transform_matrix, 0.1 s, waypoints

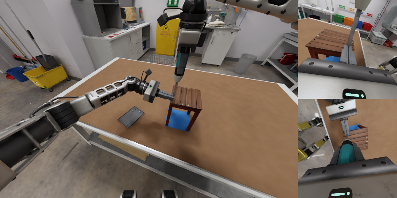R 459 -116 363, 2 0 -100, 96 -27 2, 34. L 464 -105 211, -29 -94 -17, -96 29 0, 1. Base. Head 0 44. Camera 121 0 531, 72 0 -70, 0 -100 0
right matrix: 0.274 0.962 0.015 0.459 0.962 -0.274 -0.003 -0.116 0.002 0.015 -1.000 0.363; gripper: 0.034
left matrix: -0.051 -0.956 -0.290 0.464 -0.160 0.295 -0.942 -0.105 0.986 -0.002 -0.168 0.211; gripper: 0.001
base: 0.000 0.000 0.000
head: -0.001 0.770

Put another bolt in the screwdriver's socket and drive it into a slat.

right matrix: 0.274 0.962 0.007 0.459 0.962 -0.274 -0.011 -0.116 -0.008 0.010 -1.000 0.361; gripper: 0.001
left matrix: -0.047 -0.956 -0.291 0.464 -0.166 0.295 -0.941 -0.105 0.985 0.004 -0.173 0.209; gripper: 0.000
head: -0.005 0.760
